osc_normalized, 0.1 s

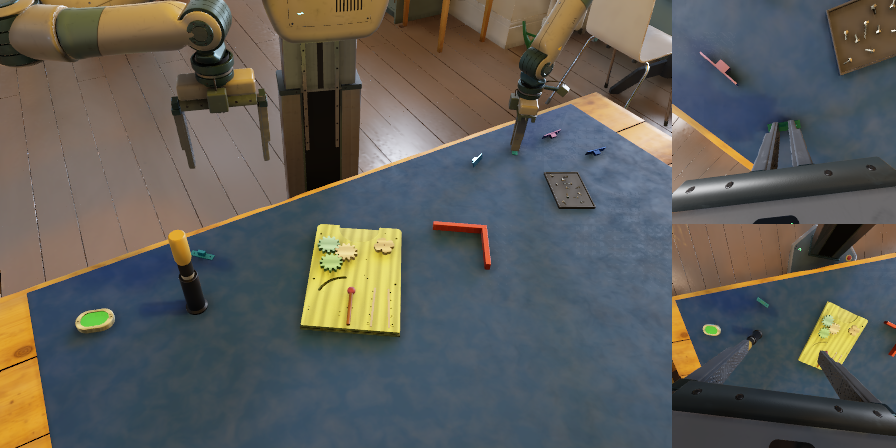R 460 -246 1109, 0 0 -100, 0 100 0, 128. L 90 556 778, 0 0 -100, 94 -34 0, 17. Base. Camera 1318 -180 1736, -71 11 -69, 16 99 0

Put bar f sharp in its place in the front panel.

[0.000, 0.000, 0.000, 0.000, 0.000, 0.000, -1.00, -0.002, -0.001, 0.007, 0.000, 0.000, 0.000, 1.00, 0.000, 0.000, 0.000]
